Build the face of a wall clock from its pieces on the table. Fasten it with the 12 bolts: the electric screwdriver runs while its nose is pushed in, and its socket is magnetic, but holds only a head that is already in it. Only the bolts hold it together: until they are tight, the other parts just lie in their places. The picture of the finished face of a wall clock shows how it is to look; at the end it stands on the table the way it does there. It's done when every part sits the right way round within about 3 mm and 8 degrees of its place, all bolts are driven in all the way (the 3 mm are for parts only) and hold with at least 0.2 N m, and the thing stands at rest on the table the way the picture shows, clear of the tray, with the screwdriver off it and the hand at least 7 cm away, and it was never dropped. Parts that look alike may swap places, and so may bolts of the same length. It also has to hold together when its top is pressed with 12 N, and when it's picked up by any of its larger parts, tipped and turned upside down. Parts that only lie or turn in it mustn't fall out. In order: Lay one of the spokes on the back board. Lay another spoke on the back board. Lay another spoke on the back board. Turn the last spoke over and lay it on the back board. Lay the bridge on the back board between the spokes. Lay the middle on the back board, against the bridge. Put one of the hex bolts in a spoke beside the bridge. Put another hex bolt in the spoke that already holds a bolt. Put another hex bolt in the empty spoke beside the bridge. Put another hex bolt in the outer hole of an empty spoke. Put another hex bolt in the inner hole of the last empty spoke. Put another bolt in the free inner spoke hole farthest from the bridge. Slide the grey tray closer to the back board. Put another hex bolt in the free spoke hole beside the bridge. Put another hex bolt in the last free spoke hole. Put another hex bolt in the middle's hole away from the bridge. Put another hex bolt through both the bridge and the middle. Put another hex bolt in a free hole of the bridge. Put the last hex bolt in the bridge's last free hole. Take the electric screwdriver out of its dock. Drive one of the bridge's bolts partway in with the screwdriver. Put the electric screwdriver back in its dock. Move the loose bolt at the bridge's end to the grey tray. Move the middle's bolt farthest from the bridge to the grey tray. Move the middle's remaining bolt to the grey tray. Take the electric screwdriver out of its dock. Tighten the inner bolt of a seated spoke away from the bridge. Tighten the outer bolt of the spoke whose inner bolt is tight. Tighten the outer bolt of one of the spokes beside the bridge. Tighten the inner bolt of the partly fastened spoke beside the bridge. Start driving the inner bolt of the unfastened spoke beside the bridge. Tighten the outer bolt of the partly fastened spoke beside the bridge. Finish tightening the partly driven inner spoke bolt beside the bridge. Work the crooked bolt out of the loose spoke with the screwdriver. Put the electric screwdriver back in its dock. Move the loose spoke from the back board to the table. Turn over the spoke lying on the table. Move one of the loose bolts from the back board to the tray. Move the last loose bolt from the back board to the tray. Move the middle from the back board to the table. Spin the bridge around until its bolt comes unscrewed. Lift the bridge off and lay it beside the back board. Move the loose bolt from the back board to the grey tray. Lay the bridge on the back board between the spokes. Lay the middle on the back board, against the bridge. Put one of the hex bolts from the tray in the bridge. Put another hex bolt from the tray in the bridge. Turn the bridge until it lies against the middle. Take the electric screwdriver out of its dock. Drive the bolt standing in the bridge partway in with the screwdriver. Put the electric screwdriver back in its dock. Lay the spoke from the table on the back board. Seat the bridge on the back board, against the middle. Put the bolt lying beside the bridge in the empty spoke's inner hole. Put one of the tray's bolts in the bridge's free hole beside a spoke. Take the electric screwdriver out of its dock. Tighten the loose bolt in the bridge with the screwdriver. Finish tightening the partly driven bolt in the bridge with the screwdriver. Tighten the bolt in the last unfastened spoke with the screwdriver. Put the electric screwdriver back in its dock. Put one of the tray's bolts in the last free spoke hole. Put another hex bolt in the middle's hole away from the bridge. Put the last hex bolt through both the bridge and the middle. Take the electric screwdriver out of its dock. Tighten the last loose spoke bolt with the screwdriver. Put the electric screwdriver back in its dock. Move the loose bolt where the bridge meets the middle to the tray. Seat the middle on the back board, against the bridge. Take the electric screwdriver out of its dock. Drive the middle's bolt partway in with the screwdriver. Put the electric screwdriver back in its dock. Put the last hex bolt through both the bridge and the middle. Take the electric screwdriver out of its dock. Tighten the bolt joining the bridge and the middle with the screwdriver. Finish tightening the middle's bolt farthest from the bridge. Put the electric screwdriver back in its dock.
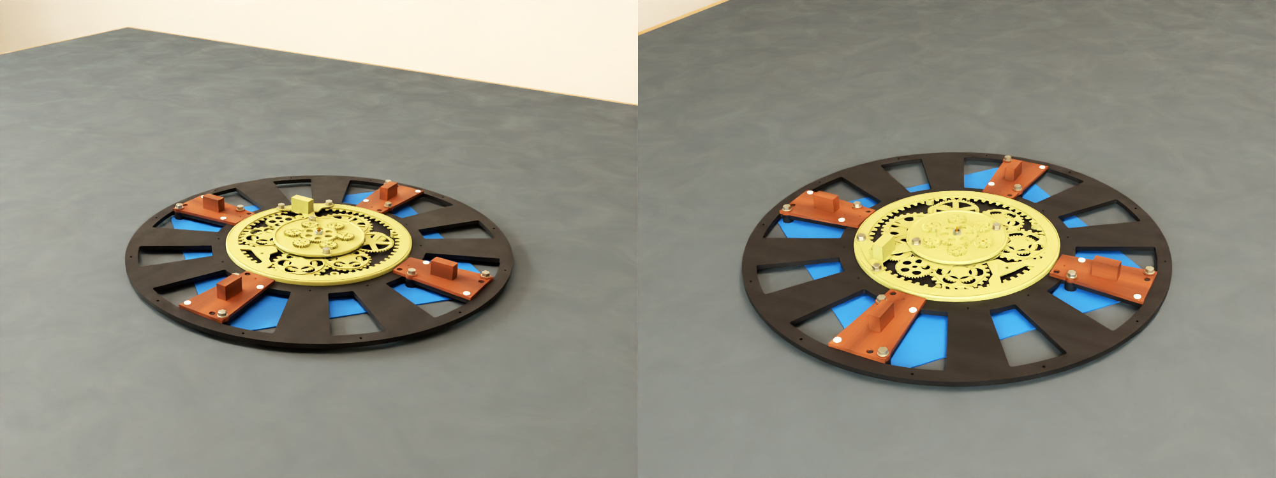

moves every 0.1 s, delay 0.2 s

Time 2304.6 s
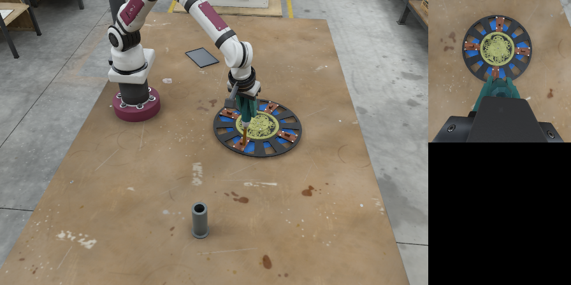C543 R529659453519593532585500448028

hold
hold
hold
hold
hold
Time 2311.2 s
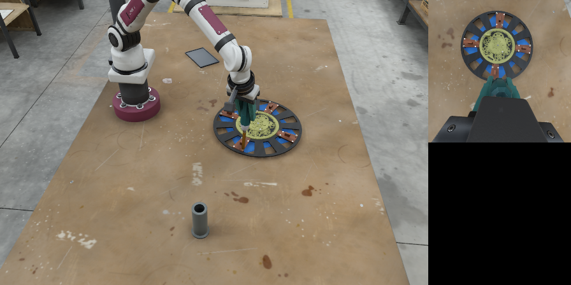C543 R528662452519593531586500448028

hold
hold
hold
hold
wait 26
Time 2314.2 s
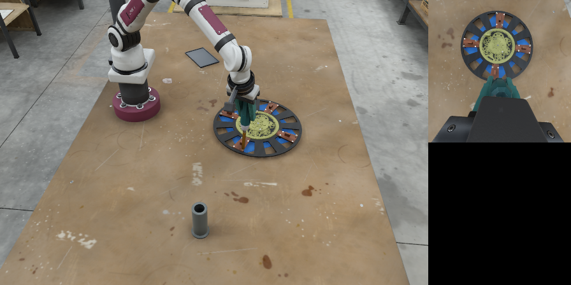C543 R528662452519593531586500448028

hold
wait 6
R499501501
hold
R499501501
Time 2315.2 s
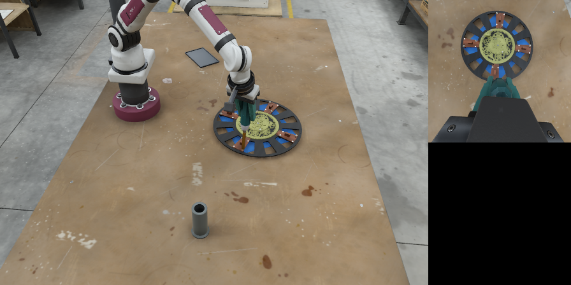C543 R528662452519593531586500448028

hold
hold
hold
hold
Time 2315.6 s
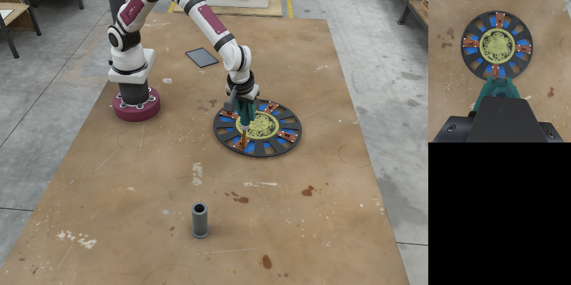C543 R528661452519593531586499448028

hold
hold
hold
hold
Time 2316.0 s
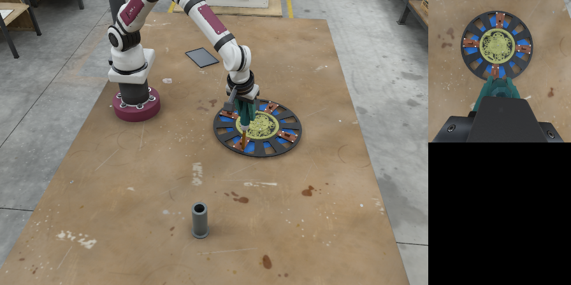C543 R528661452519593531586499448028

hold
hold
hold
hold
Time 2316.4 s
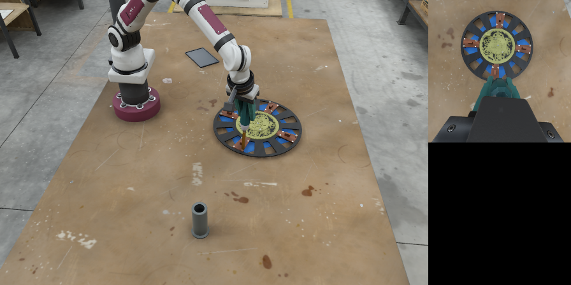C543 R528661452519593531586499448028

hold
hold
hold
hold
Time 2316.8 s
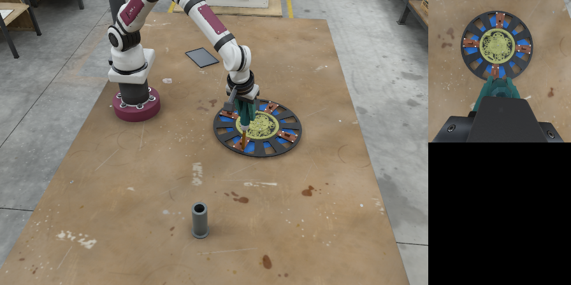C543 R528661452519593531586499448028

hold
hold
hold
hold
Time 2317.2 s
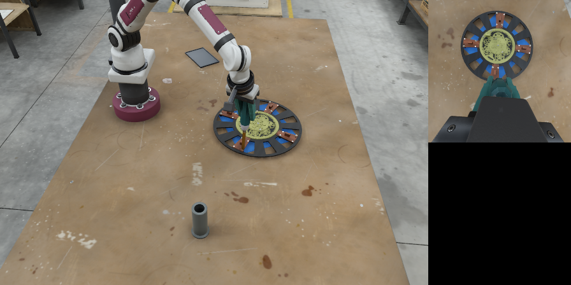C543 R528661452519593531586499448028

hold
hold
hold
hold
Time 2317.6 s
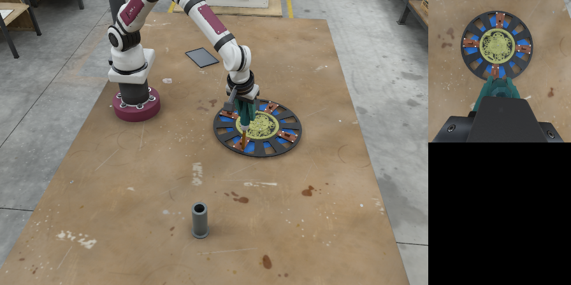C543 R528661452519593531586499448028

hold
hold
hold
hold
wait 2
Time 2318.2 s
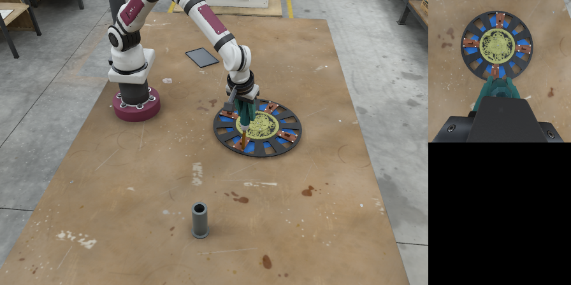C543 R528661452519593531586499448028

hold
hold
hold
hold
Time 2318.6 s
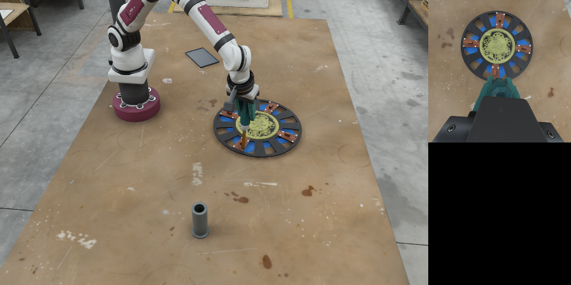C543 R528661452519593531586499448028

hold
hold
hold
hold
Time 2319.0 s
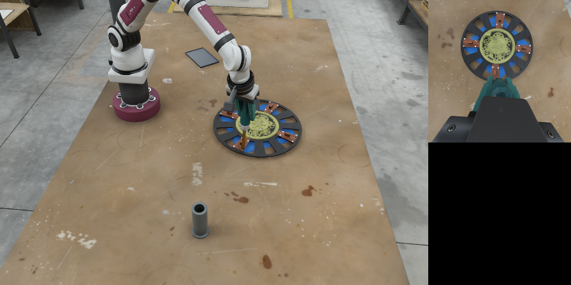C543 R528661452519593531586499448028

R499501501
hold
R499500501
R499500501
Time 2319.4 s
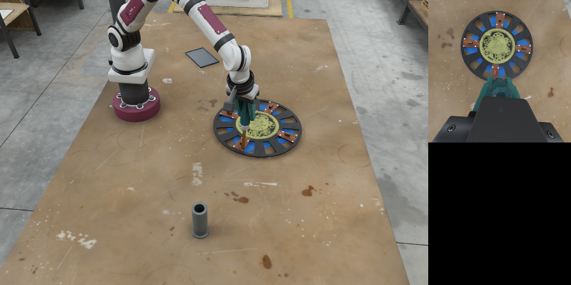C543 R528661452519593530586499448028

R499501501
R500501500
R500501500
R500502500
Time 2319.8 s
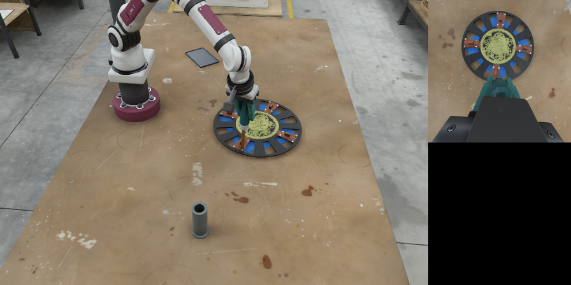C543 R528662452518593531586500448028

R500503500
hold
hold
R499503501
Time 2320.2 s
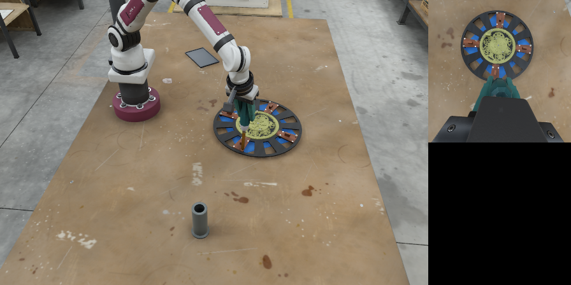C543 R528662452519593530586499448028

R499504501
hold
hold
hold
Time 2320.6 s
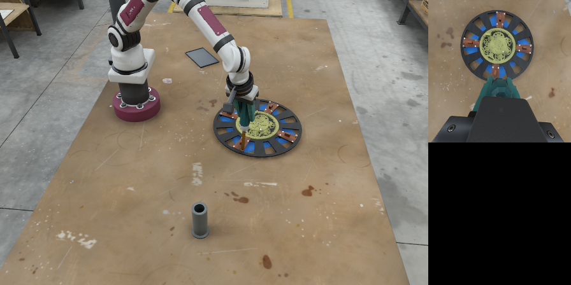C543 R528662452519593530586499448028

R499503500
hold
R500503501500500501500
R500503501
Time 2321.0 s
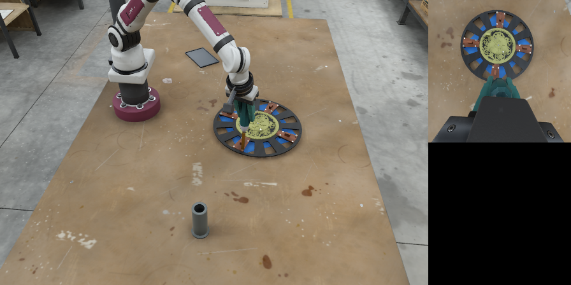C543 R528663452519593531586499448028

hold
R499503500
hold
hold
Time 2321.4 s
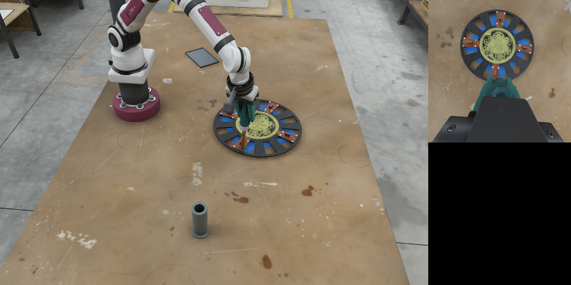C543 R528663452519593530586499448028

hold
hold
hold
hold
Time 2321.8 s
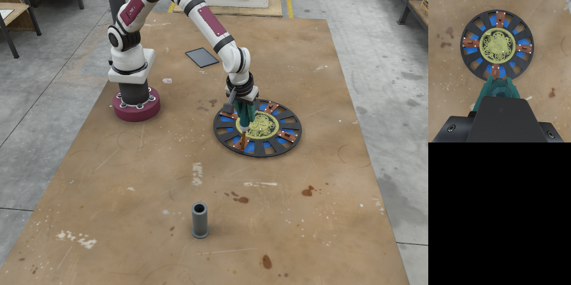C543 R528663452519593530586499448028

hold
R499503500
R499504500
hold
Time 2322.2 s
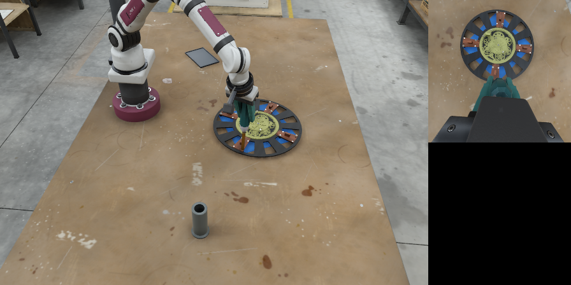C543 R528663452519593530586499448028

hold
R500503501
hold
hold
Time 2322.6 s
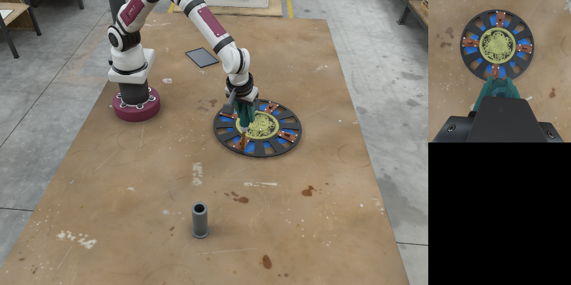C543 R528663452519593531586499448028

R499503500
hold
hold
hold
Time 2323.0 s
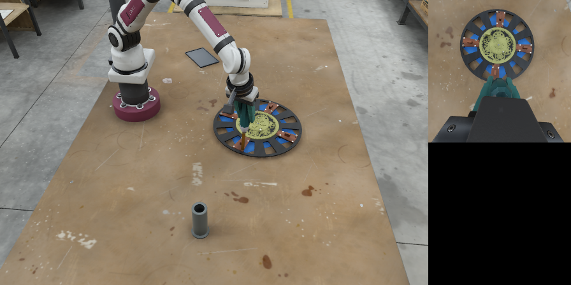C543 R528663452519593530586499448028

hold
R499504501
hold
hold
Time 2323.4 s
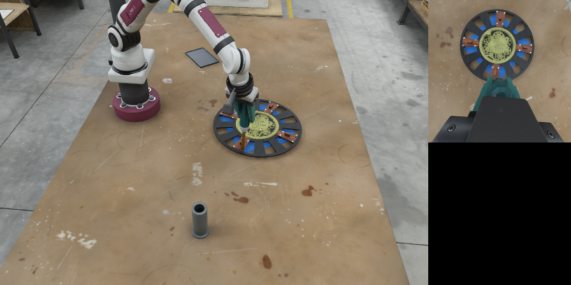C543 R528664452519593530586499448028

R500503500
hold
hold
hold
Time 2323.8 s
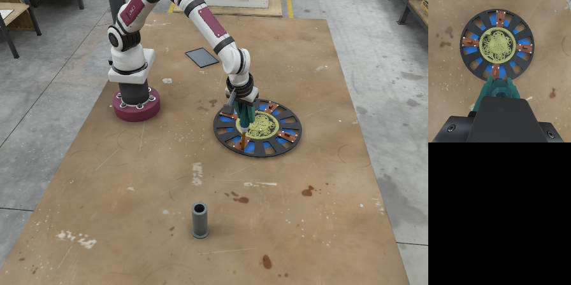C543 R528664452519593530586499448028

hold
hold
R499503500
hold
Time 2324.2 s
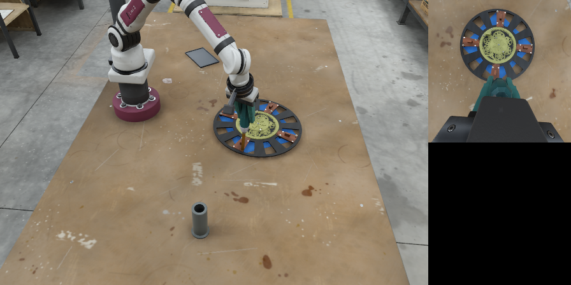C543 R528664452519593530586499449028

hold
hold
hold
hold
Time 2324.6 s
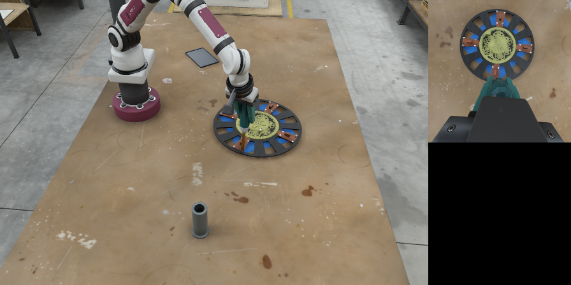C543 R528664452519593531586499448028

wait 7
R502503502498500503500
R507502505495501507500
R511502509492501510500
R514503512490500512500
R516505514490500514500
